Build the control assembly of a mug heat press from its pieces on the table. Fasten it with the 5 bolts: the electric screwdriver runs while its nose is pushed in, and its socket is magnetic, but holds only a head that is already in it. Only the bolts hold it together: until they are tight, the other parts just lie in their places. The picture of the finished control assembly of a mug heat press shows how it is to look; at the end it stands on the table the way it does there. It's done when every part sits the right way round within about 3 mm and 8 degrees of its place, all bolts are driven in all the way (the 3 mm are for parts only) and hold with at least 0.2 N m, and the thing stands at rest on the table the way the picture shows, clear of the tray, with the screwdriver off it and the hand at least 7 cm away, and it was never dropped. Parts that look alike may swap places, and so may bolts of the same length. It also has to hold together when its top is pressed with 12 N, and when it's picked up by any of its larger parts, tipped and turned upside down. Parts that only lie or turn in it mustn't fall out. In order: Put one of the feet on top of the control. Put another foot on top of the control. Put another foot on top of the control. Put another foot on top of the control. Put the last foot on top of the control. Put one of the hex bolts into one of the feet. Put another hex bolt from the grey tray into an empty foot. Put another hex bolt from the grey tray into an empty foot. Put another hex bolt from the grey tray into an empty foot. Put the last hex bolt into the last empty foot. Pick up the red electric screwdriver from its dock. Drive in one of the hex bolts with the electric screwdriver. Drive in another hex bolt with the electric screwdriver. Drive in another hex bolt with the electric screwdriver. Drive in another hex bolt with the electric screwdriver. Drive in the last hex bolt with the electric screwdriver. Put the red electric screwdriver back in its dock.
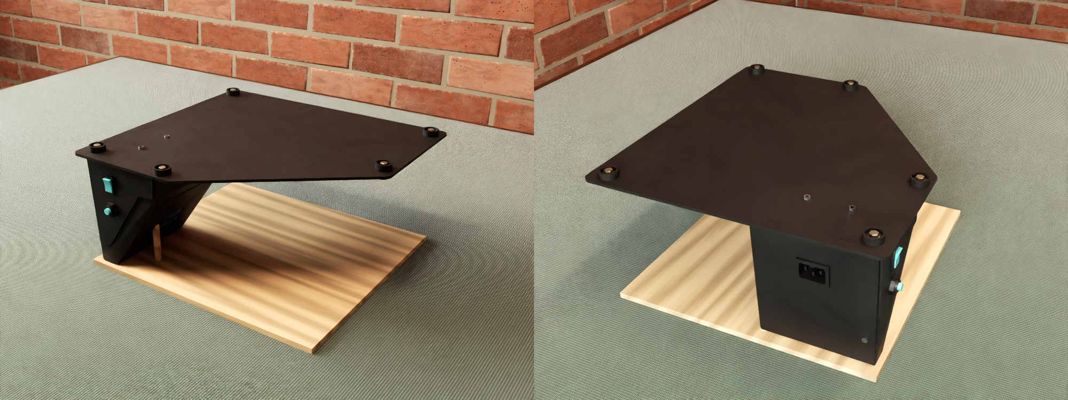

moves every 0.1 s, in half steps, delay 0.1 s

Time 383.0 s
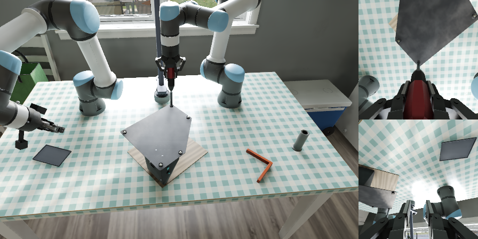C543 R386650400524582552409499542029 L489641477500600502400500497033

hold
L500504500
L500506500500500500500
hold
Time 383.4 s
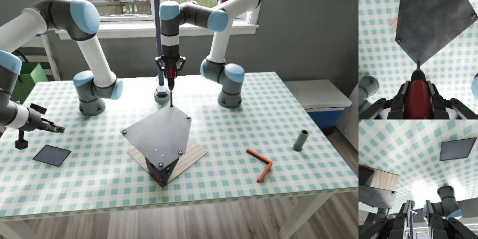C543 R386650400524582552409499542029 L489641478500600501400500497033

hold
L500506500
hold
hold
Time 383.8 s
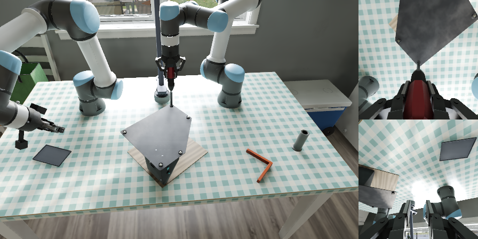C543 R386650400524582552409499542029 L489641478500600500400500497033

hold
hold
hold
hold
